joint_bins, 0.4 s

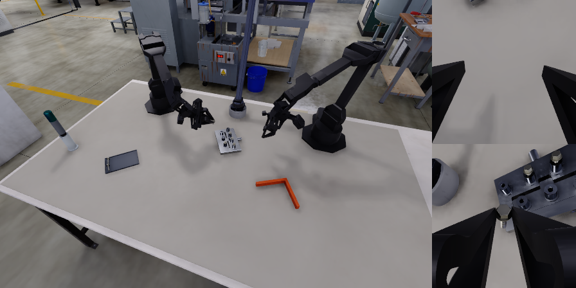R joints 46 15 106 54 64 -82, 237 -69 108, -46 58 -68, 89 31 -34, 13. L joints 50 -10 125 14 51 -47, 238 192 113, 1 -32 -95, -100 0 -1, 66. Camera 967 231 738, -66 -25 -71, -34 94 -2

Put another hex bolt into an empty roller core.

139 141 113 131 135 83 35 128 128 128 128 128 128 255
